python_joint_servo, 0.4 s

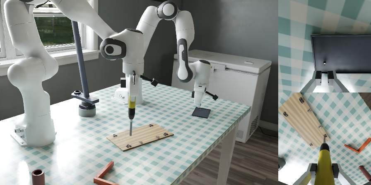R joints 18 -15 14 149 4 45 -11, 422 -135 246, 2 0 -100, 64 -77 1, 29. L joints -40 22 12 147 -21 13 -173, 460 534 33, 0 0 -100, 25 -97 0, 12. Camera 1085 -1031 635, -55 78 -31, 81 59 5
right.servo_j([0.321, -0.256, 0.241, 2.592, 0.068, 0.782, -0.194])
right.gripper.move(0.029)
left.servo_j([-0.691, 0.378, 0.210, 2.564, -0.372, 0.219, -3.027])
left.gripper.move(0.012)

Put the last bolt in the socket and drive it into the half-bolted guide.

right.servo_j([0.321, -0.258, 0.241, 2.591, 0.067, 0.785, -0.193])
right.gripper.move(0.000)
left.servo_j([-0.686, 0.381, 0.206, 2.564, -0.376, 0.215, -3.023])
left.gripper.move(0.008)
